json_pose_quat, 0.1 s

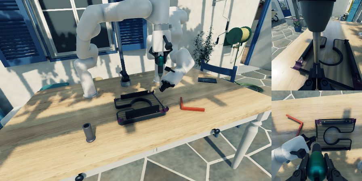R 444 140 315, 0 -1 -100, -8 -100 0, 36. L 437 164 127, 24 -87 -44, -96 -26 0, 2. Camera 1072 -184 487, -86 22 -46, 29 95 -8
{"right": {"position": [0.444, 0.140, 0.315], "rotation": [0.002, 0.999, -0.041, 0.002], "gripper": 0.036}, "left": {"position": [0.437, 0.164, 0.127], "rotation": [0.322, 0.673, -0.515, 0.423], "gripper": 0.002}}

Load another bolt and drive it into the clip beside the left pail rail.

{"right": {"position": [0.444, 0.140, 0.316], "gripper": 0.000}, "left": {"position": [0.437, 0.164, 0.130], "rotation": [0.322, 0.672, -0.515, 0.423], "gripper": 0.000}}
